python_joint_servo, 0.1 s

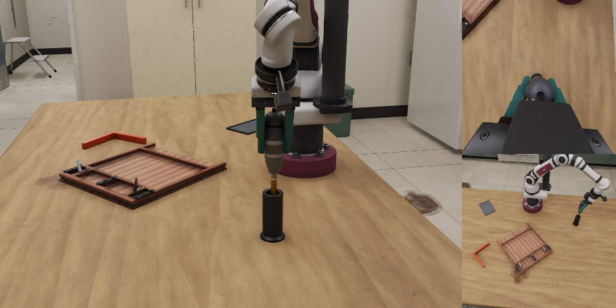R joints -69 39 77 -35 102 138, 155 360 943, -6 -35 -94, -99 17 0, 35. Camera 360 1285 1254, -13 -94 -33, -99 14 -2
arm.servo_j([-1.207, 0.676, 1.346, -0.618, 1.781, 2.417])
arm.gripper.move(0.035)

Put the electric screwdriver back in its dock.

arm.servo_j([-1.207, 0.701, 1.379, -0.583, 1.701, 2.457])
arm.gripper.move(0.001)
